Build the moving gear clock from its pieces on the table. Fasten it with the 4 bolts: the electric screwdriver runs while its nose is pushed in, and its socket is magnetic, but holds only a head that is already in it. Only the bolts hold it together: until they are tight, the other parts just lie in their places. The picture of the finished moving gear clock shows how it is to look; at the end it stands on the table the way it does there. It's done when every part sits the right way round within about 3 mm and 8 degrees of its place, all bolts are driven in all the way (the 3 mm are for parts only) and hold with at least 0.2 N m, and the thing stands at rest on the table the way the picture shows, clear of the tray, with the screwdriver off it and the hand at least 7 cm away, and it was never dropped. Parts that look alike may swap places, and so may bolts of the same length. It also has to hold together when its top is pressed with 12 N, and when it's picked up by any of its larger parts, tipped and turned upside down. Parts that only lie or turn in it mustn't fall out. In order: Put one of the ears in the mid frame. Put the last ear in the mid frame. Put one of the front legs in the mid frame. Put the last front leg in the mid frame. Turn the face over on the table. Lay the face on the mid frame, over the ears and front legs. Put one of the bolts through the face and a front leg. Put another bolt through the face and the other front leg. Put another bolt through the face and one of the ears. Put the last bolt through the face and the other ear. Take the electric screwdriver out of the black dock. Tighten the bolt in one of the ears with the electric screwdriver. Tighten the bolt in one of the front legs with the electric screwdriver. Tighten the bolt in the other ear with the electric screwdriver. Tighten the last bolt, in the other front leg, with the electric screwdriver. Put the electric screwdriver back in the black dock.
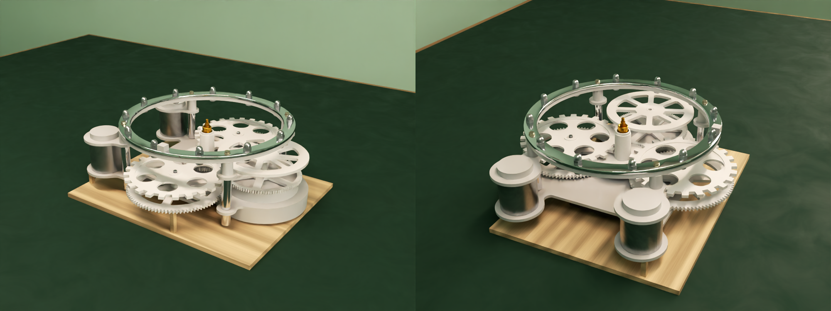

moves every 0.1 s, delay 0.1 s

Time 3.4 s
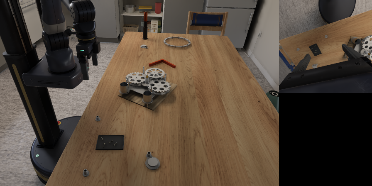C535 R453602432499600500510500599110e405509493

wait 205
R500502500500501500460
R500511501500503500460
R500522502500507500460
R500533501500510500460
R500540501500512500460
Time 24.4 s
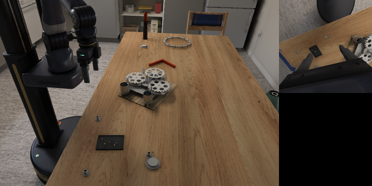C535 R453609433499600500518500598088e406510491

R500544502500514500460
R500545503500514500460
R500545503500514500500
R500546503499514500500
R500547502499514499500
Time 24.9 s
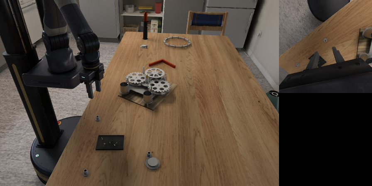C535 R453633434499600501542500591043e414515481

R499546502500513499500
R499540501500510500500
R500534500500506500500
R500524500
R499517500
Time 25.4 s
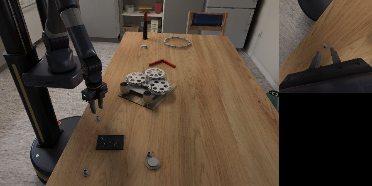C535 R453656435499600501558500581034e425524469

R499509501
R499502501500501500500
hold
hold
hold
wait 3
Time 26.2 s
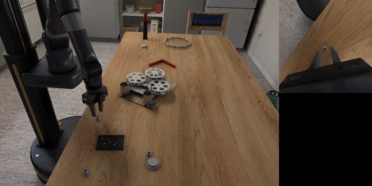C535 R453659435499600501559500581034e427527467

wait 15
R499505500
R498513499
R498515499
R499511500
R500508500
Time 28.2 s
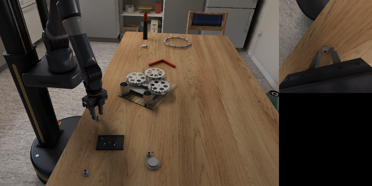C535 R452664434499600501559500581034e428530464

R499509501
R499506500
R500502500
hold
R500500501500500500466
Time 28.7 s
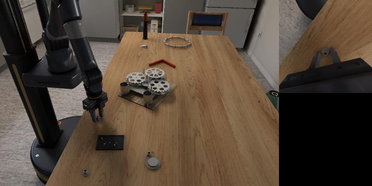C535 R452667434499600501559500581034e430532462

hold
hold
R499499500
hold
hold
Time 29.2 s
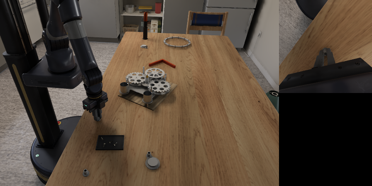C535 R452667434499600501559500581013e430532462

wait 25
R500499500
R500490501
R500479501
R502473506500499500500
R506472513500498500500
R513475523501496501500
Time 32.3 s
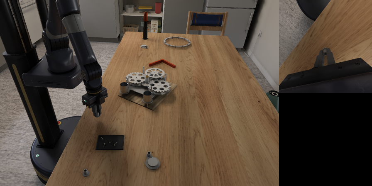C535 R453660435499600501558500581013e427527467

R521478533502494501500
R525480539503494502500
R525481542503494502500
R526482543502493502500
R526483542502493502500
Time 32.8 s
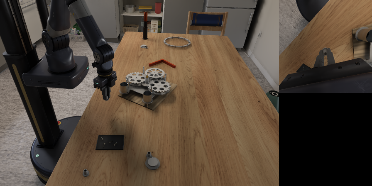C535 R463647453496600503550499587013e427520482

R528483542503493502500
R528484543503493502500
R527486543502493502500
R526488543502493502500
R526490542502493502500
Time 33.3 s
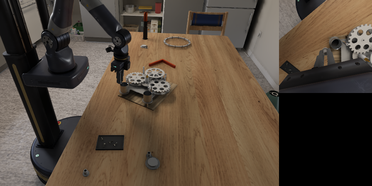C535 R478639477491599505538499593013e431517495

R527492541501493502500
R527494541501493503500
R525495541501493503500
R525496542501493503500
R525496542501493503500
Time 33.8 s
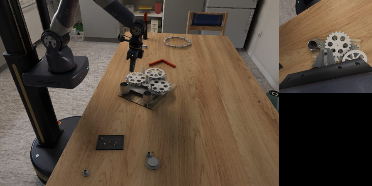C535 R492635500485599504525499597013e438520505

R526496541501493503500
R527497541500493502500
R522503534500494502500
R515510525500496501500
R508515514501498501500
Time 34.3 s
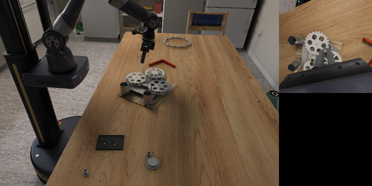C535 R506634522479598502512501599013e449527516

R503517506
R501512500
R499504499500500499500
R499500499
hold
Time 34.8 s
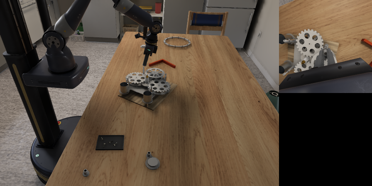C535 R508641526478598502510500599013e454532518

hold
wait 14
R499500500
R498504500
R498506500
R499505499
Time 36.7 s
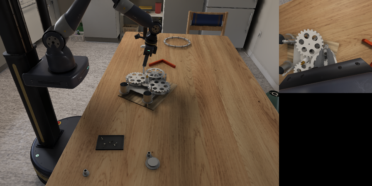C535 R508642526478598502510500599013e454532518

R499504499
hold
R499501500
R499502500
R499503500
R498503500
R497503500
R496503500
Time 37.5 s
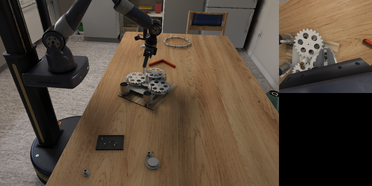C535 R508643526478598502510500599013e455533518

hold
R495503499500500500500
R495503499499500499500
R495503499499500497500
R495504499499500494500
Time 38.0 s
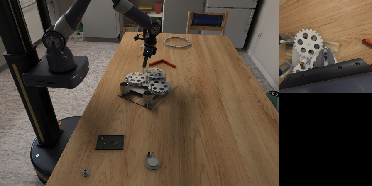C535 R508643526481598502511500599013e454532518

R496504499499500492500
R496504499499499492500
R497504499499499492500
R498505499498500493500
R498505499499500496500
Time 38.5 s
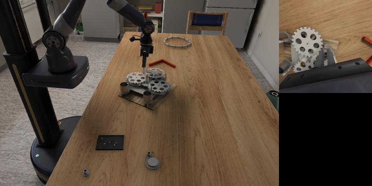C535 R507643526496600501510500600013e448527519

hold
hold
hold
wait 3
R499502499500500505500
R501499499501500511500
